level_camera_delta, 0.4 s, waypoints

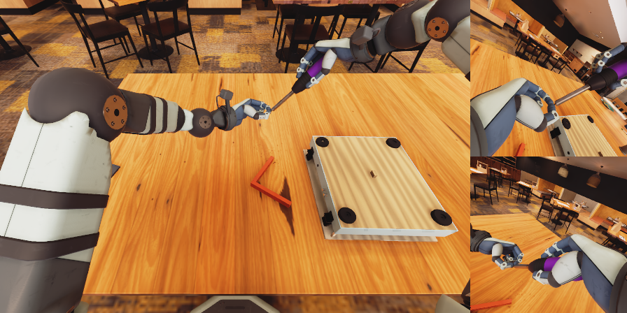R 167 262 467, -50 86 -9, -35 -11 93, 25, tips 12 15 105, 18 52 106, 3 53 106, -10 46 103. L 99 357 457, 98 14 -12, -9 -16 -98, 0, tips 14 -33 91, 16 -43 92, 6 -37 57, -8 -35 51. Base. Head 0 50. Camera 557, 0 77 64, 100 0 0

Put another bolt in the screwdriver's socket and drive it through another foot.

R500499500500500500485t501522494i499490496m501491496r500500500 L497502500499499506500t500497499i500503499m500500500r500500500 B500500500
